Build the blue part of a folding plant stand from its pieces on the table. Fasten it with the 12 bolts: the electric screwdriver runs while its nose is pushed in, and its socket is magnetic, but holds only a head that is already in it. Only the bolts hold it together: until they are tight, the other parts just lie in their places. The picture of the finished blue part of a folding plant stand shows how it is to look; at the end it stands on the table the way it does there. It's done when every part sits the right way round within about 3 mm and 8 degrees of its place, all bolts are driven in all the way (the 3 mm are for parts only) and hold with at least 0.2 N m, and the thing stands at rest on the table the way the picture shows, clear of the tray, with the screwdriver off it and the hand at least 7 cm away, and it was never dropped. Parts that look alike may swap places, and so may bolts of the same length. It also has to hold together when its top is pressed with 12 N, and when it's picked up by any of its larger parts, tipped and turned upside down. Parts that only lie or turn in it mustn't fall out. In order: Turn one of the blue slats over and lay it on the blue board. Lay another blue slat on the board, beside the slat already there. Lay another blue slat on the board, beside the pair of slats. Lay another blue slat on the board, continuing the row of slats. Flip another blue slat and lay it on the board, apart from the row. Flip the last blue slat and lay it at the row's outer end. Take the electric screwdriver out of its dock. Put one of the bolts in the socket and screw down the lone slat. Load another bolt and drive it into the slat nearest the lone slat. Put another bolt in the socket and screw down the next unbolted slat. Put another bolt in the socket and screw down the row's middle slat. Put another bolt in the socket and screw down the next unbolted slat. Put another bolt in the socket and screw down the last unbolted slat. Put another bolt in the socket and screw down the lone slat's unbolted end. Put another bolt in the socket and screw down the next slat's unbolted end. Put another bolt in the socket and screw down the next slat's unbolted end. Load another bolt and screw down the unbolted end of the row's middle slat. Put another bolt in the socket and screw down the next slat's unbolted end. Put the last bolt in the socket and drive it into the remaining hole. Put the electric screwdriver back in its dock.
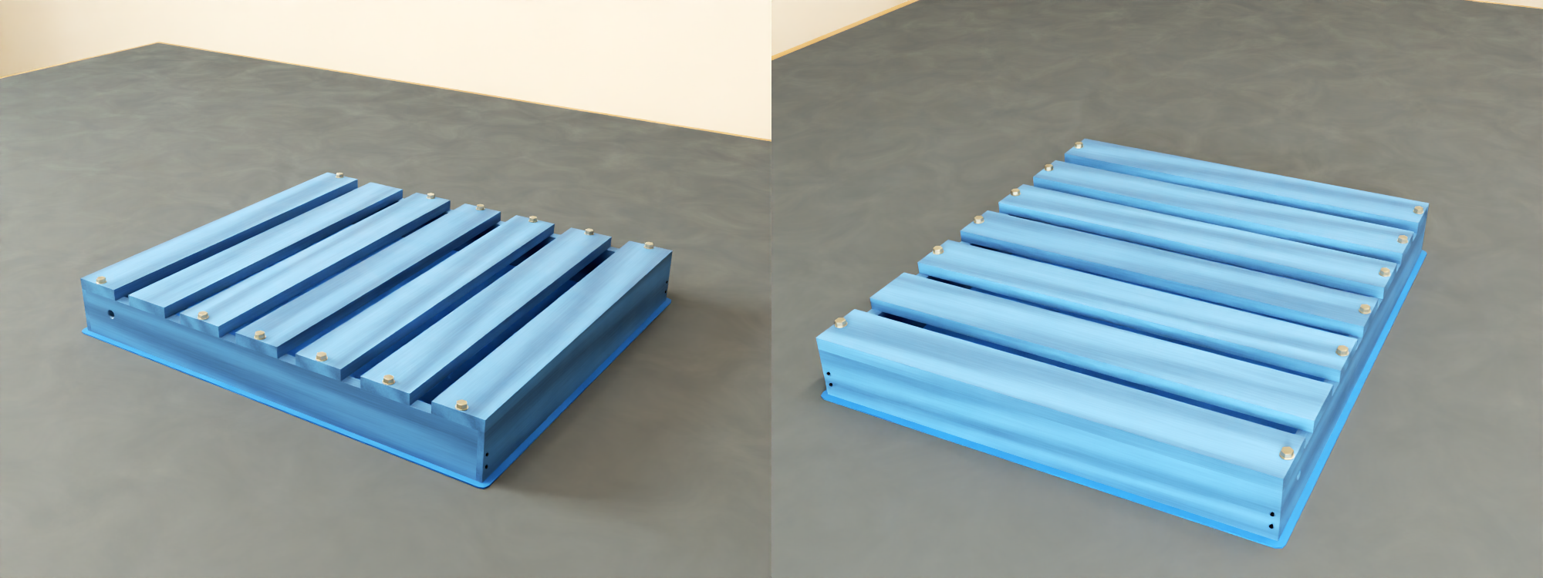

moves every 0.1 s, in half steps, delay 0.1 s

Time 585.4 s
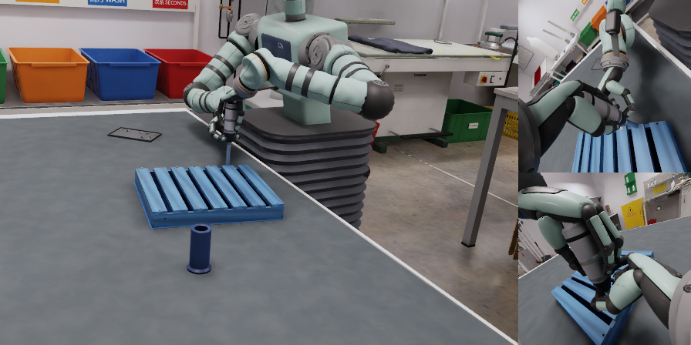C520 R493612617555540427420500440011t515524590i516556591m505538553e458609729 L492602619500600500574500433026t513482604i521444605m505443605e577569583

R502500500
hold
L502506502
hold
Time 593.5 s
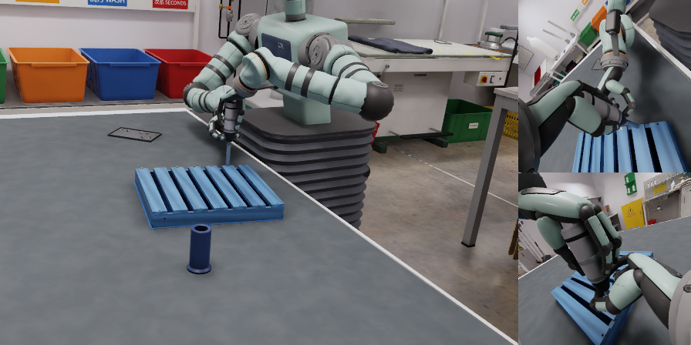C520 R491611619555540427420500440014t515521590i515558591m505538553e456609730 L492601619500600500574500433026t512482604i520444605m505443605e576569583

R468480538502496502500t499492500i499507500m500499503 L506500496504500504500m501512495
R460480546506492502500t498491500i498509500m500499506 L510502490508500508500
R456484550512486504500t498493500m500499506 L516504486512500510500
R450490552518480506500m500500505e416412539 L518506482518500512500m499511496
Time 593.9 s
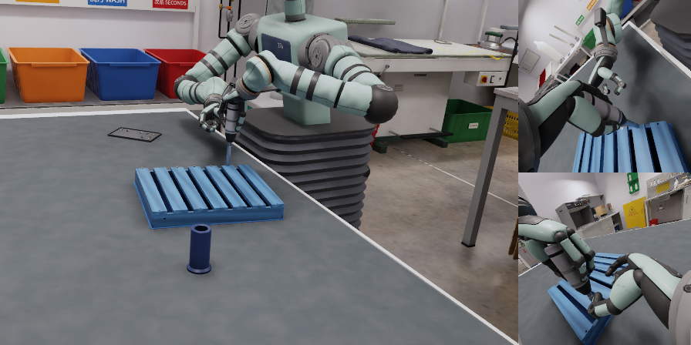C520 R482607629560546434425502433027t513512590i514567591m505536559e445601738 L494602616493599509574511433026t512482604i521444605m507443605e582573585

R446496552520476506500m500500504 L518506478520500516500
R444496552522474506500 L520508476522500516500
R444496552524472508500t500504500i500496500 L520508476520500514500m499512495
R444498552524472508500t501510500i501490500e454346520 L518504480516500514500
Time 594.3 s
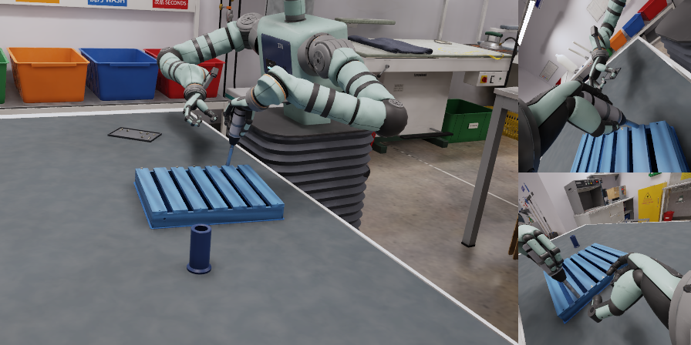C520 R472608640567557453437509423027t513512590i513566591m505536562e429577746 L497602612482596523571529436026t512482604i521444605m506443605e590583592

R442498552524472506500t501511500i501488501e470342510 L514502486514500510500
R438494552524474508500t501509500i501488501 L510498492508500506500t503476492
R436494550522476508500i501495500 L506488494
R444494550520474508500t501503500i501495500 L506476494500500500500
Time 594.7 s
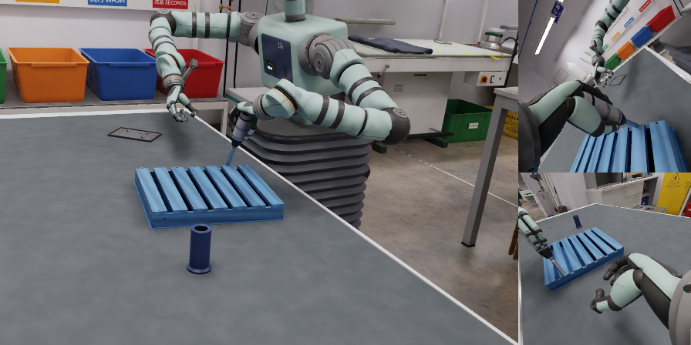C520 R458608651570567476452520415009t514524591i515553592m505536562e425551750 L499602609476592530569538439026t512482604i521445605m506443605e592586594

R450498552516470510500t500505500 L506468496
R452504550510470512500t499497499i500496499 L506466494
R454508546502470514500t500503497i501491496m500500498 L508466492
R454512544496470516500t501509495i502488493m500500497 L506474494
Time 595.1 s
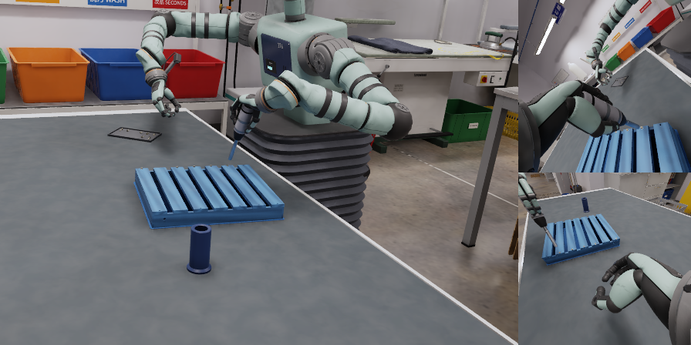C520 R447609662567574497470523407005t514525590i515548591m505536562e424556757 L500596607477592530569537439026t512482604i520445605m506443605e593582593

R456514542492470516500t502512495i503488493 L504484498t504475493
R458514542490470516500i501494497m500500497
R458514542490472518500t499498503i498509504m500500502
R458514542490472518500t499497503i498508504m500499503 Lt504474492i497514495
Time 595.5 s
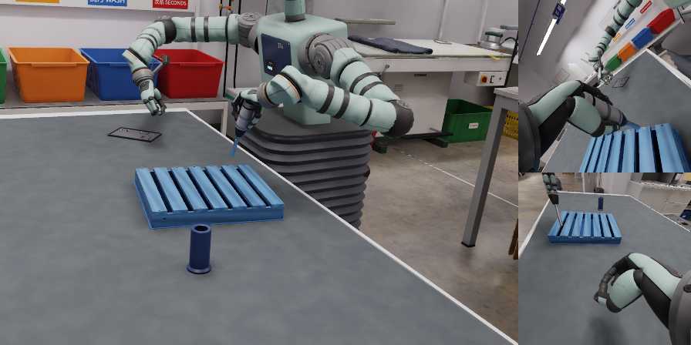C520 R436613671556583505489513401000t515532588i517543588m506536559e425561763 L500594607477592530569538439026t512483604i520445605m506444605e593581593

R458514542490470516500i499507504m500500504
R458514542490470516500i499503501
R460514542490470518500t500499501 Lt503474492
R460514542490472518500
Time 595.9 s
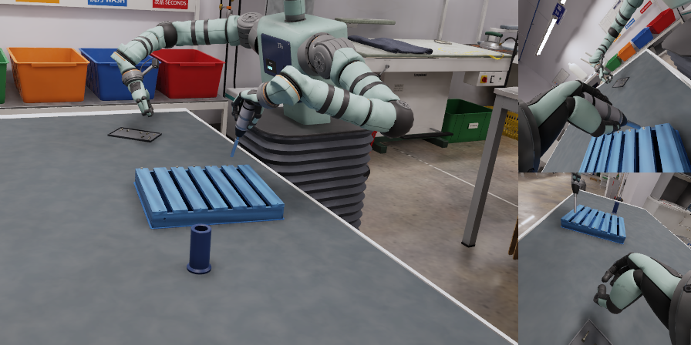C520 R426617680543590509511505401001t514529590i515550591m506536562e426566767 L500594607477592530569538439026t513483604i519445605m505444605e593581593

R458514540490472516500
R458514540490470516500
R460514542490470516500e502508504 Lt502474492
R460514542490470518500
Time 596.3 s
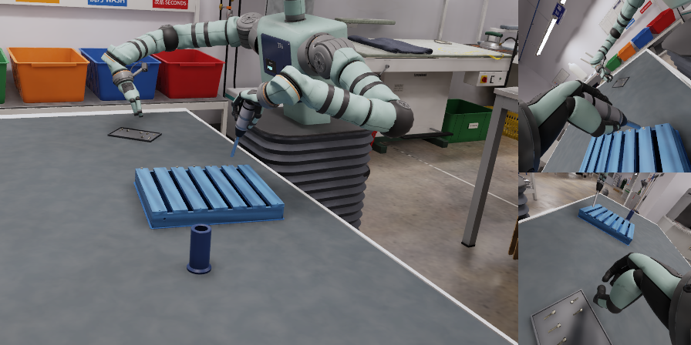C520 R416621689530595510533499406002t514529591i515550591m506536563e426568769 L500594607477592530569538439026t513483604i519445605m505444605e593581593

R460514542490472518500
R460514544490472516500
R460514544490472516500
R458514544490470518500
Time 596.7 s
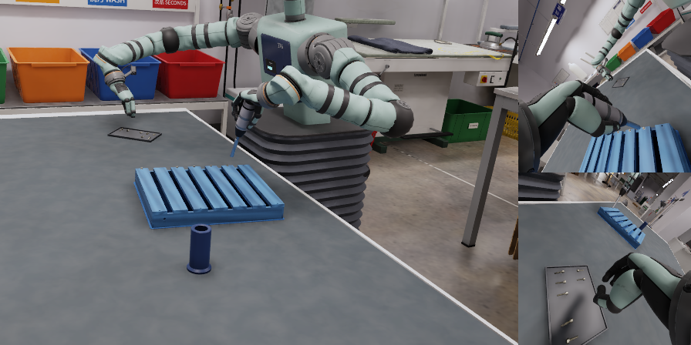C520 R406625698515599506553497415002t514529591i515550591m506536563e427571771 L500594607477592530569538439026t513483604i519445605m505444605e593581593

R460512542490472518500
R466512536490476514500
R472510530494480512500
R482506522496486510500
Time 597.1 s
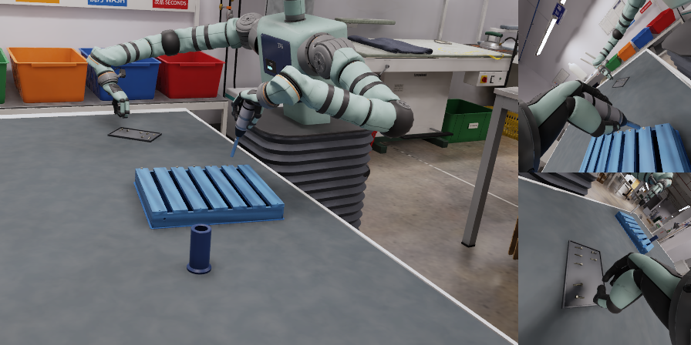C520 R397628705504600501569498428002t514529591i515550591m506536563e428573771 L500594607477592530569538439026t513483604i519445605m505444605e593581593

R490502514498492506500
hold
Lt502474492
hold
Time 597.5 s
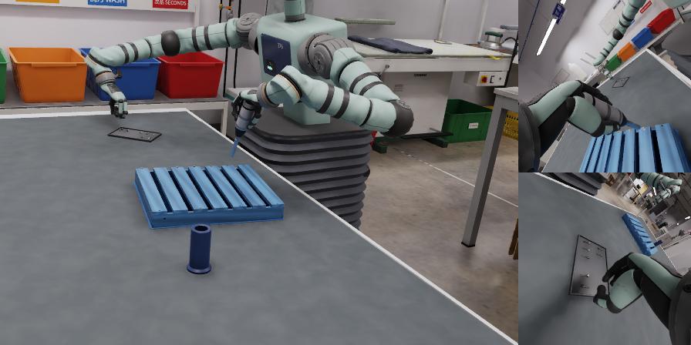C520 R396629707501600500572499430002t514529591i515550591m506536563e428573771 L500594607477592530569538439026t513483604i519445605m505444605e593581593

hold
Lm500511496
hold
hold
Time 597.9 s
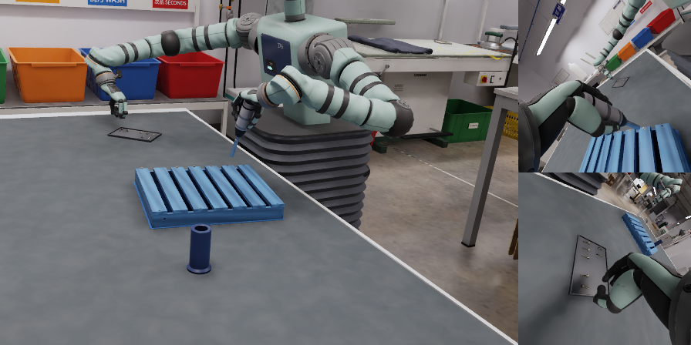C520 R396629707501600500571499430002t514529591i515550591m506536563e428573771 L500594607477592530569538439026t512483604i519445605m506444605e593581593

hold
hold
R502500502498498500500 Li498513495
R502508502498496500500
R506518504500492500500
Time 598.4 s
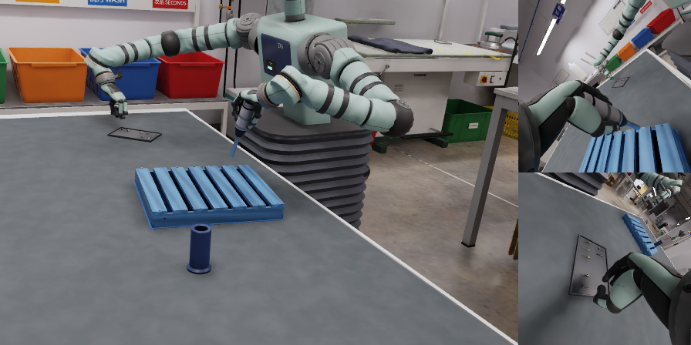C520 R396630707501600499572499431002t514529591i515550591m506536563e428574771 L500594607477592530569538439026t512483604i519445605m506444605e593581593

R508530506500488500500
R506534506500488500500
R506530504500492500500
R504520504500496500500 Li499513496
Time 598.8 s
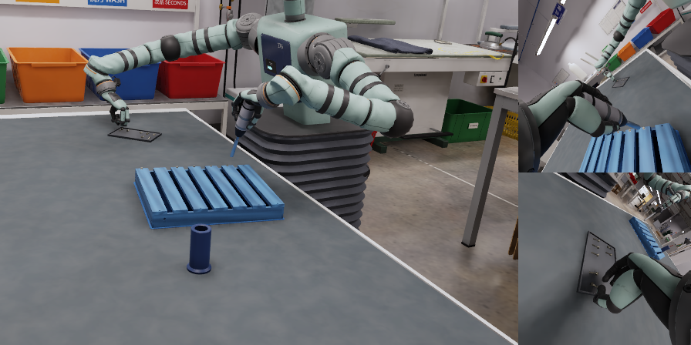C520 R397637707502600500578499437002t514529591i515550591m506536563e429578768 L500594607477592530570538439026t512483604i519445605m506444605e593581593

R504514502
R502508502e500500492
R502504502
hold
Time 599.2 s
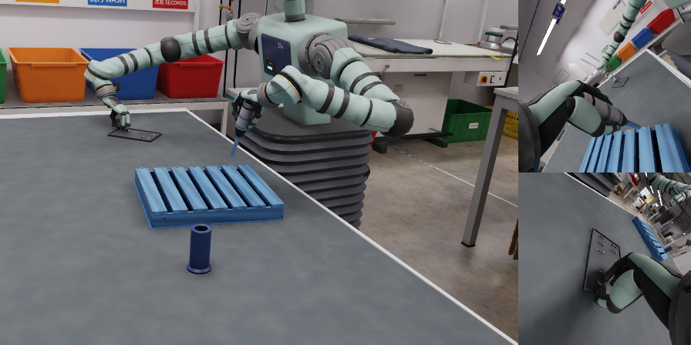C520 R397639707501600500578499438001t514529590i515550591m506536563e429578767 L500594607477592530569538439026t512483604i520445605m506444605e593581593

hold
Rt501500501
hold
Lt503474492
hold
R502504502t501499502
Rt500502501i500497500
Rt500503501i500496500
Ri500496500
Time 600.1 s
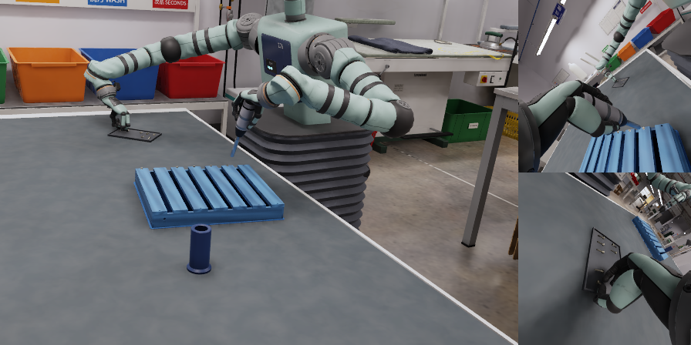C520 R397639707501600500578499438000t514530589i515548591m506536563e429578767 L500594607477592530569538439026t512483604i520445605m506444605e593581593

R502504502t500503501i500495500
Rt500502501i501496500
Rt500502501
Rt500498501i500499499 Lt504474492
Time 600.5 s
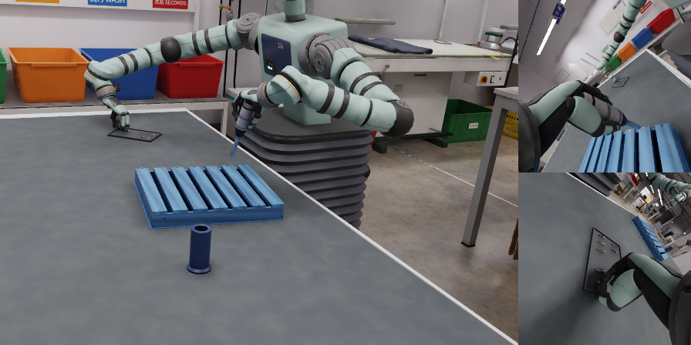C520 R397640707501600500578499438000t515533589i516545592m506536563e429578767 L500594607477592530569538439026t512483604i520445605m506444605e593581593

Rt500499500i500498498m500500498
Rm500500497
Rt500501500i500497499 Lt503474492
Rm500500497
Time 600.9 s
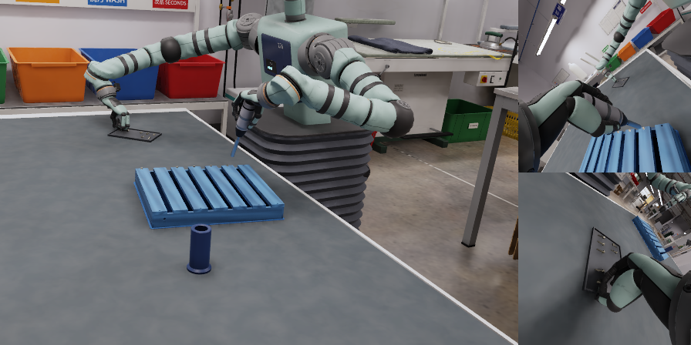C520 R397640707501600500578499438000t515533589i516544592m506537560e429578767 L500594607477592530569538439026t513483604i520445605m506444605e593581593

hold
Rm500500498
L500496504498502502500
R500496504 L496496508496506504500
R500488502 L490496516494510506500
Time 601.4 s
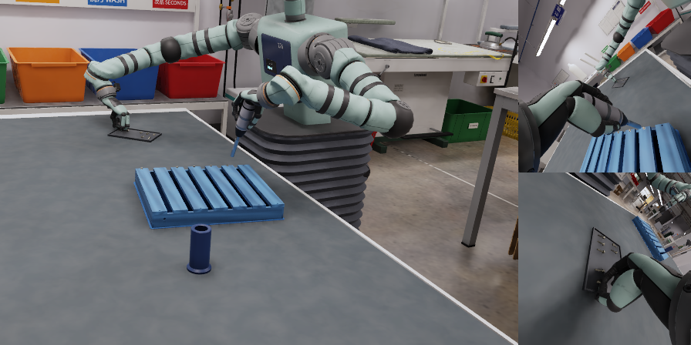C520 R397640707502600500578499438000t515533589i516544592m506537558e429578767 L500594607476592529568538437026t513483604i520445605m506444605e592582592

R502480500 L486498526490514510500t502474492
R506476498500504496500i500498499 L482500534486520514500
R510476494502510492500 L480500540484524518500
R512482486506516488500 L478500540482526518500
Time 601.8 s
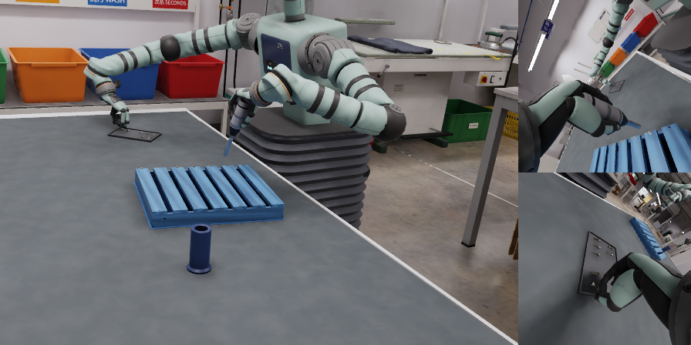C520 R398636706504600501576497435000t515533589i516543591m506536557e428576768 L495595614471593524554537424026t513483604i520445605m506444605e587585591

R516488480508522484500 L476500542482526518500
R518490476508526480500 L476502542484526518500
R518492476508528480500 L478502540482526518500
R518492476508528480500e506518482 L478502540482526518500
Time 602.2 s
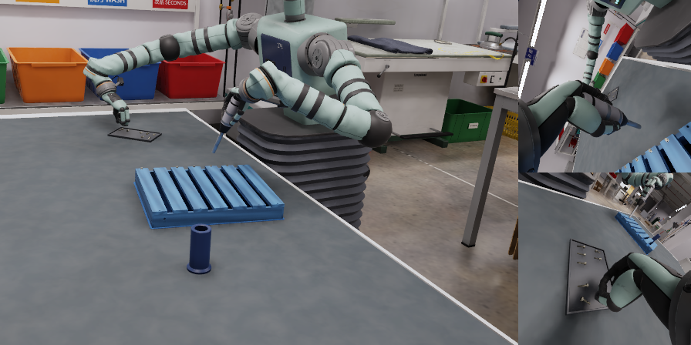C520 R402634701519598505561492421000t515533589i516543591m506536557e428576765 L489597622463591518532531410026t513483604i520445605m506444605e578589590

R520492476508526478500 L478500540484526518500
R520494478508526478500e506520486 L478500540484526518500
R520496478508528480500 L478502538482526518500
R518494476508528480500e506520490 L476502538482526518500
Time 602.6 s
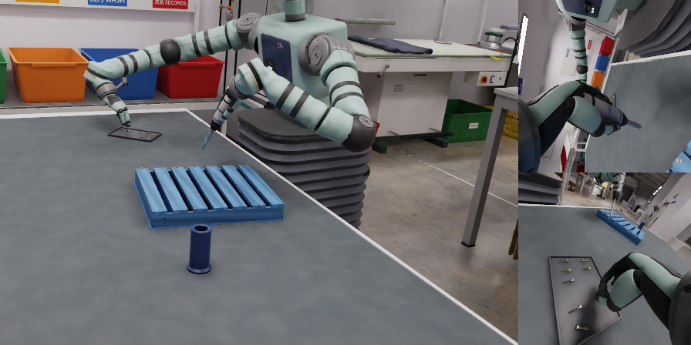C520 R406633696536593506542490410000t515533589i516543591m506536557e429580763 L483599630454587515509521403026t513483604i520445605m506444605e568593589

R518492476508526480500 L476502540482526520500
R520494478508526480500 L478502540484526520500
R520492478508528480500 L480502540484526518500e448520510
R520494478508528480500e508520496 L478502540482524518500
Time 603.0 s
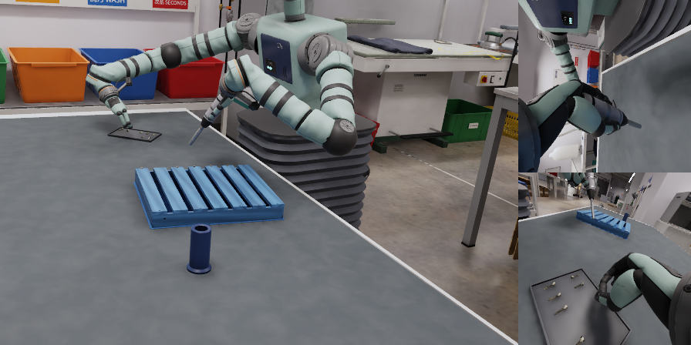C520 R411632690551586503520491402000t515533589i516543591m506536557e430582763 L477600639444582514487508401026t513483604i520445605m506444605e557596591

R520494478508526478500 L476502538482524518500
R520494478508526478500 L478502538482526518500
R520496478508528480500 L478502540482526518500
R520494478508528480500 L478502540484526518500
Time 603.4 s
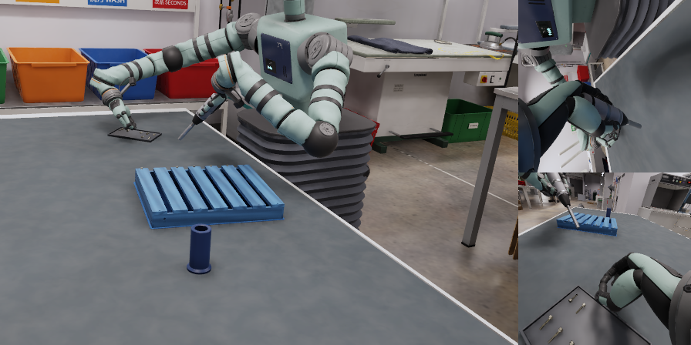C520 R415631685565576497499497400000t515533589i516543591m506536557e432586764 L471601647436576514468490406026t513483604i520445605m506444605e546598593

R520494478508528480500 L478502538484526518500
R520494480506526482500 L478502538482526518500
R518494482506522484500 L478502538482526518500m499511495e450510524
R514494486506518486500 L476502536484524518500
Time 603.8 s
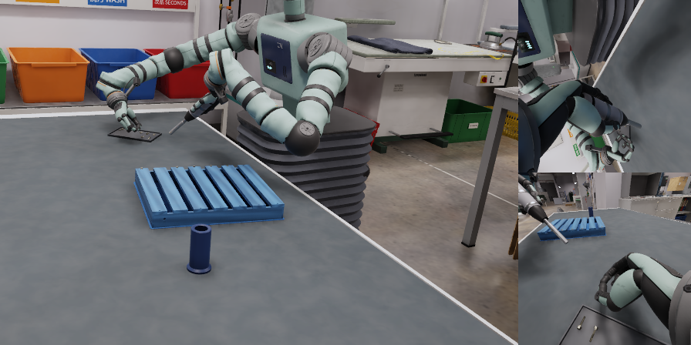C520 R420630680573567488479505402000t515533589i516543591m506536557e432587766 L465603655430569518452473417026t513483604i520445605m506444605e535600598

R512496492502512490500 L476502536484524518500
R508496496500506494500 L476504536482526518500
L476504536482526518500
L478504534486522516500
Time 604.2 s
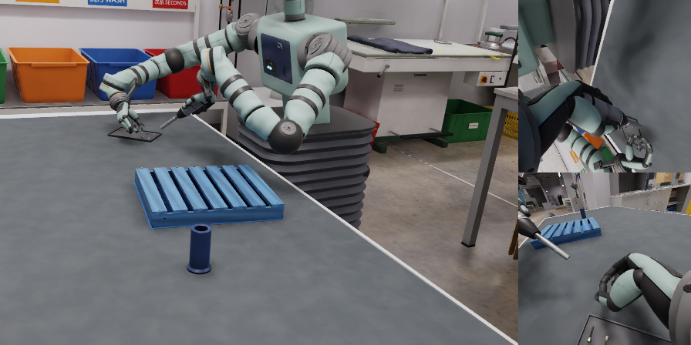C520 R421630678576563484474507404000t515533589i516543591m506536557e432587767 L458604663425562524441455432026t513483604i520445605m506444605e526601603

L476508528488516512500
L474512522492510508500
L476514514496506504500
L484510508
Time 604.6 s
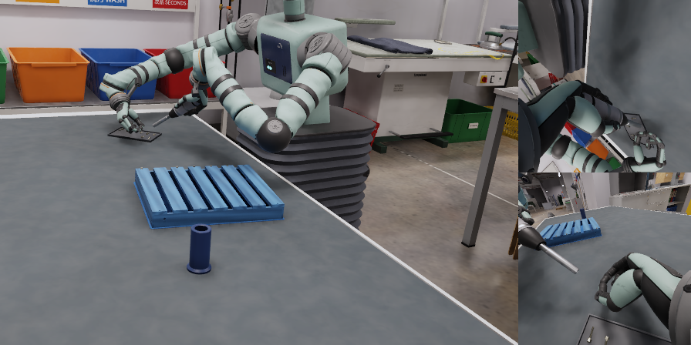C520 R421630678576563484474507404000t515533589i516543591m506536557e432587767 L452608668424559527438448441026t513483604i520445605m506444605e520602608

L490506506e494514518
L496502504
L500498502
hold
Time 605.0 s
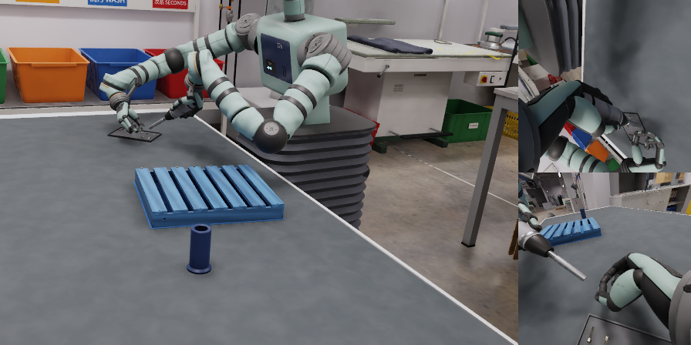C520 R421630678576563484474507404000t515533589i516543591m506536557e432587767 L450609669424559527438447441026t513483604i520445605m506444605e519604610

Lt501474492
hold
L502496500500500502500
hold
L504496500
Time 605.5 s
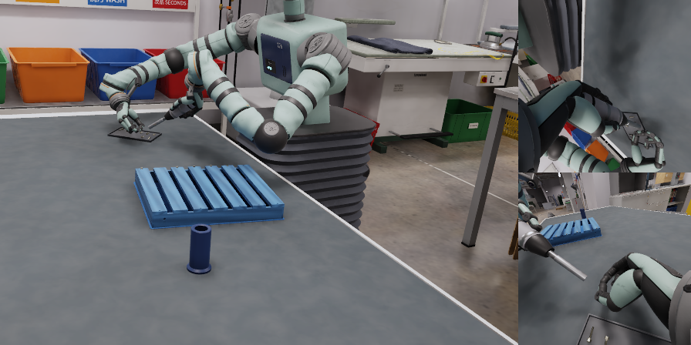C520 R421630678576563484474507404000t515533589i516543591m506536557e432587767 L450609669423558527439447441026t512483604i520445605m506443605e519604610

hold
hold
Lt503475492
hold
hold
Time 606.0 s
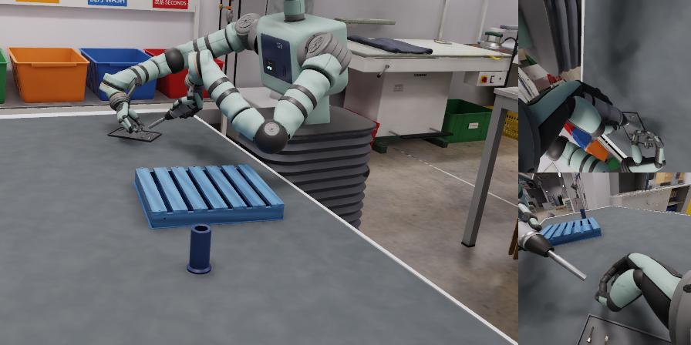C520 R421630678576563484474507404000t515533589i516543591m506536557e432587767 L450609669423558527439447441026t513482604i520445605m506443605e519604610

hold
hold
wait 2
R502492500 L502490500
R502486500500502502500 L502484500
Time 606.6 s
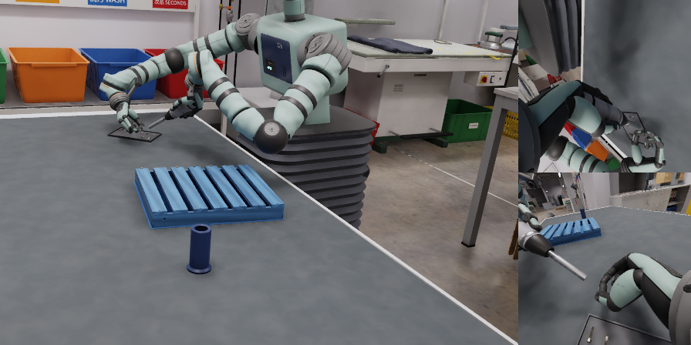C520 R421629678576563484474507404000t515533589i516543591m506536557e432587767 L450609669423558527439447441026t513482604i520445605m506443605e519604610

R502476506502502504500 L504478498502496498500
R500466512504502506500 L506474494504492498500
R496454522506506512500 L508474488506486496500
R492448532508508520500 L508478482510478494500
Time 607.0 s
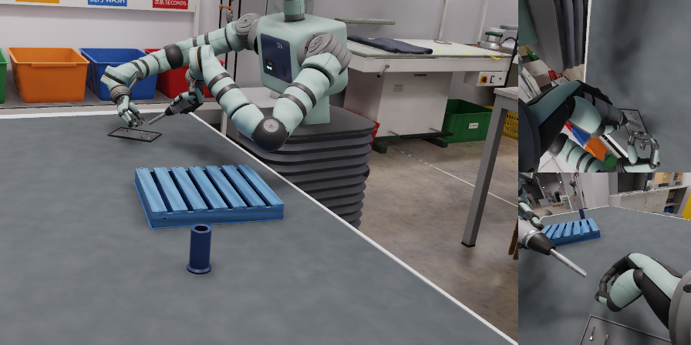C520 R420623681572568484471508405000t515533589i516543591m506536557e431582772 L451605667423559524441450436026t513482604i520445605m506443605e519601608

R490444540510510526500 L508482476512472492500
R490442546510512528500 L510486474514468492500
R490442548512512528500 L510486472514468492500
R488442548512512530500 L508486472514468490500
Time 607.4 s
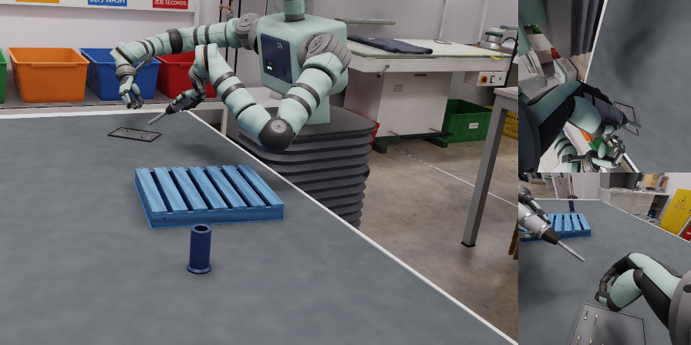C520 R417611690554583484461508409000t515533589i516543591m506536557e431569785 L452602662423562512456461419026t513482604i520445605m506444605e524601604

R488442548512510530500 L508486470514468490500e520504492
R488442548512510528500 L508486472514468490500
R488442548512512528500 L508486472514468492500
R488442548512512530500 L510486472514468492500
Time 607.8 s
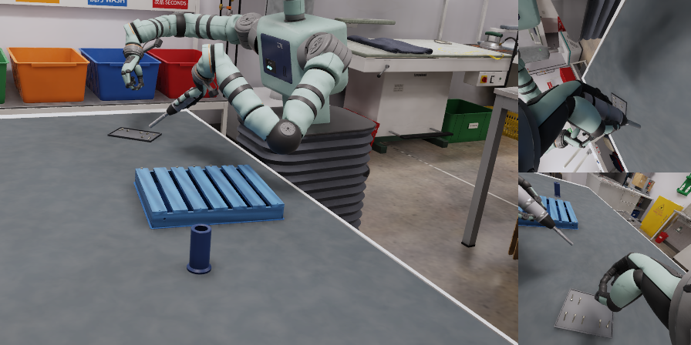C520 R412598703529595489449505414000t515533589i516543591m506536557e434555796 L454599654427568499478475406026t513482604i520445605m506444605e528601602

R488444548514512530500 L510486472514468490500
R490444546514512530500 L508486470512468490500
R490448540512510528500 L508486472514468490500e514498492
R490456534510508522500 L508486474514468492500
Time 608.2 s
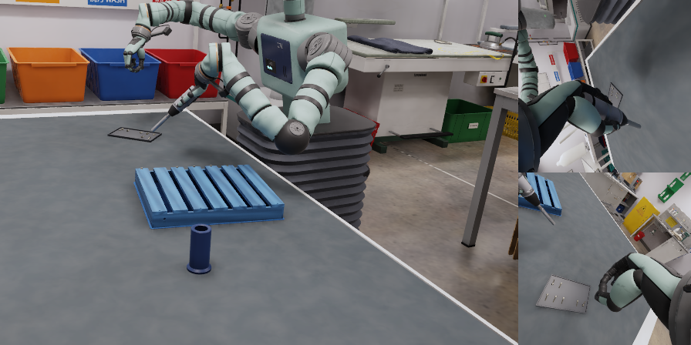C520 R409588712508600495442501419000t515533589i516543591m506536557e439545803 L456598648433574490498485401026t513482604i520445605m506444605e533600599

R494468526506508516500 L506486472512468492500t501475492
R498478516504504510500 L508486472514468490500
R500488508504502504500 L508486472514468490500
L508484472512468492500
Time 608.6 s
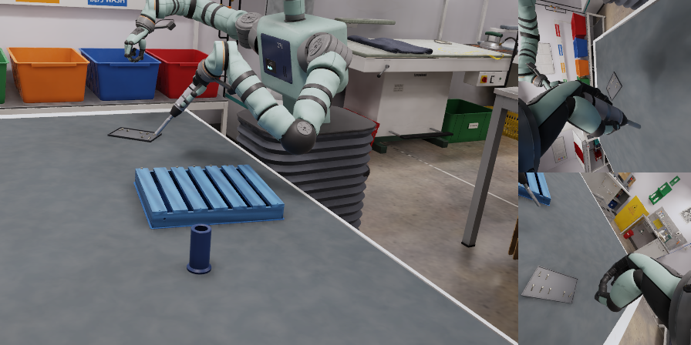C520 R408583716500600499439499421000t515533589i516543591m506536557e442541805 L457596642442580483522495403026t513482604i520445605m506444605e536598596

L508484472514468492500e512492492
L508486470514466490500
L508486470514466490500
L508484470514468492500
